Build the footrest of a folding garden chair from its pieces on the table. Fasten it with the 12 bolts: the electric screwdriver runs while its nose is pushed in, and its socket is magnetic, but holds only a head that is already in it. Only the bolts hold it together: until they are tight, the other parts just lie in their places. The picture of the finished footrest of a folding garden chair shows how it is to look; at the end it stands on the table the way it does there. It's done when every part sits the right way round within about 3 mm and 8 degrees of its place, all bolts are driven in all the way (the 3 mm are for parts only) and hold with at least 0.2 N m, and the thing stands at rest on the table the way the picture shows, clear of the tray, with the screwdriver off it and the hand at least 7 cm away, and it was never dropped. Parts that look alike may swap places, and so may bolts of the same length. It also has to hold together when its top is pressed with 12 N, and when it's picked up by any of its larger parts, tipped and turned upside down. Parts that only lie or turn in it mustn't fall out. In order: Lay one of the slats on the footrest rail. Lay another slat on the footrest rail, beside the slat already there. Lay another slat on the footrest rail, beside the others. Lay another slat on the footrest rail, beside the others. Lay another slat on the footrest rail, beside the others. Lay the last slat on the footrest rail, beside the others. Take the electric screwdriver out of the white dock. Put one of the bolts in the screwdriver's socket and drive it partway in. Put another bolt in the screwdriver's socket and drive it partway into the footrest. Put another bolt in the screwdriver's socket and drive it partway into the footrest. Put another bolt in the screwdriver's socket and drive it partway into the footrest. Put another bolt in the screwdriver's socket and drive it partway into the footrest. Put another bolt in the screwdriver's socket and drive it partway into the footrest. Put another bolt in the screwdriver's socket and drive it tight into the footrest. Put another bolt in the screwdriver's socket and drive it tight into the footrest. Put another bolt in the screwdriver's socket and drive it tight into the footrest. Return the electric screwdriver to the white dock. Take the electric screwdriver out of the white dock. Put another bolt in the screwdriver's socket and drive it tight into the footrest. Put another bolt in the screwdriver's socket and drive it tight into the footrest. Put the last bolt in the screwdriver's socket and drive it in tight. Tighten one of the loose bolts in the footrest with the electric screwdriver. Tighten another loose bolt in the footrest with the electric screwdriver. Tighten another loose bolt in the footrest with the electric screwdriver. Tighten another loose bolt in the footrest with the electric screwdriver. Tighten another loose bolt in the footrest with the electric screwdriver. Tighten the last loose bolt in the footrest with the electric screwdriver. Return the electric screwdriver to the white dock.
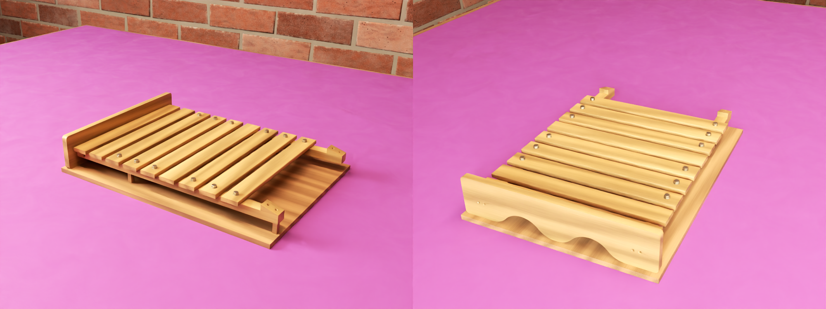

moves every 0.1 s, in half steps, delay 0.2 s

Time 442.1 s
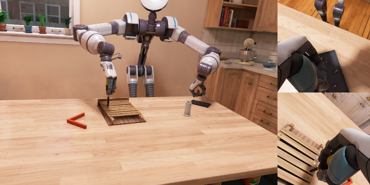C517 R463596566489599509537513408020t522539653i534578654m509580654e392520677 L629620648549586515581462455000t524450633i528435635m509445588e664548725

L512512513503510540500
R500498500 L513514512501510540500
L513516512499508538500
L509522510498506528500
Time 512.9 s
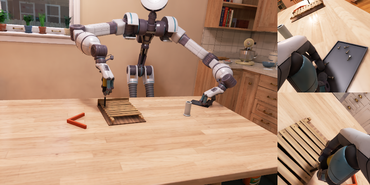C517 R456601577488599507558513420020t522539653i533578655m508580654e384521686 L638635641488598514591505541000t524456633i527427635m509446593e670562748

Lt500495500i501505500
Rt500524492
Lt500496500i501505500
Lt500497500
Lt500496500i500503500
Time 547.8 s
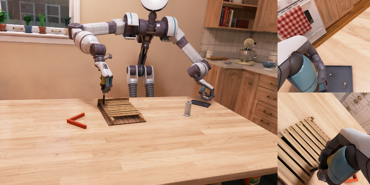C517 R453600584488599505559511420019t522539653i533578655m509580654e379519692 L642628652499598483400500504000t524450633i528435635m509445588e662582768

R503500495
R503500495
R503500495
R502500493
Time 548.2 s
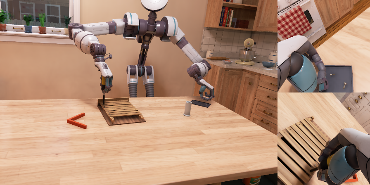C517 R454600584488599506559512420019t522539653i533577654m509580654e379519691 L642628652499598483400500504000t524450633i528435635m509445588e662582768

hold
hold
hold
hold
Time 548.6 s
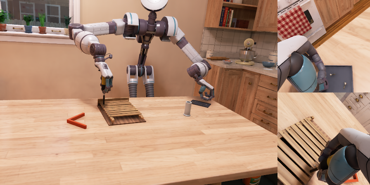C517 R454600583487599507558513420020t522538653i533577654m509580654e380520690 L642628652499598483400500504000t524450633i528435635m509445588e662582768

hold
hold
Ri499492498
hold
hold
hold
Rt502524492
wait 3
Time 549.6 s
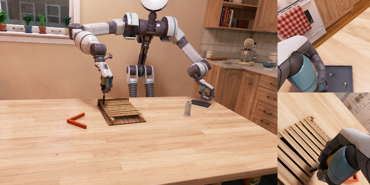C517 R454600583487599507558513420019t522538653i534577655m509580654e380520690 L642628652499598482400500504000t524450633i528435635m509445588e662582768

hold
R501502499
R500502500
R500504503
R498504504
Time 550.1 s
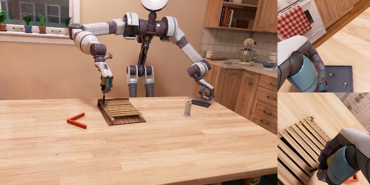C517 R454600583487599507558513420019t522539653i534577655m509580654e380520690 L642628652499598482400500504000t524450633i528435635m509445588e662582768

hold
R499506501
R499510501
R499510501
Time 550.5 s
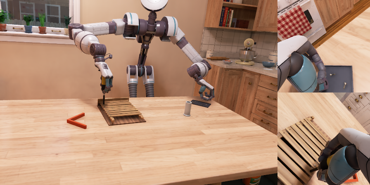C517 R454600583488599506559512420019t522539653i534577655m509580654e380519691 L642628652499598482400500504000t524450633i528435635m509445588e662582768

R500510500i498492497
hold
hold
hold
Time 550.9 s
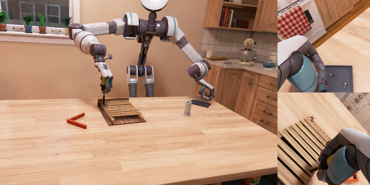C517 R454601583488599506559512420019t522539653i533577654m509580654e380520691 L642628652499598482400500504000t524450633i528435635m509445588e662582768

hold
hold
hold
hold
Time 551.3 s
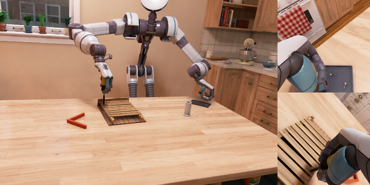C517 R454601583488599506559512420019t522539653i533577654m509580654e380520691 L642628652499598482400500504000t524450633i528435635m509445588e662582768

hold
Rt501524492
hold
hold
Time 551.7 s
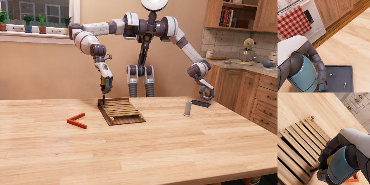C517 R454601583488599506559512420019t522539653i533577654m509580654e380520691 L642628652499598482400500504000t524450633i528435635m509445588e662582768

hold
hold
hold
hold
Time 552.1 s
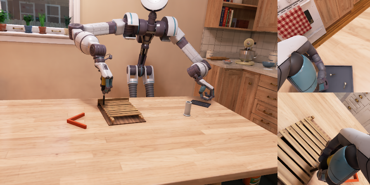C517 R454601583488599506559512420019t522539653i533577654m509580654e380520691 L642628652499598482400500504000t524450633i528435635m509445588e662582768

hold
hold
hold
hold
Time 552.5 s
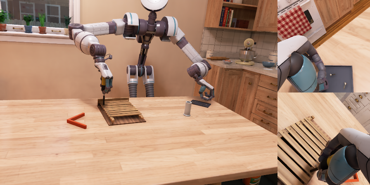C517 R454601583488599506559512420019t522539653i533577654m509580654e380520691 L642628652499598482400500504000t524450633i528435635m509445588e662582768

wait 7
R500504500
R499502501
R499500501
R500500500
R500500500
hold
hold
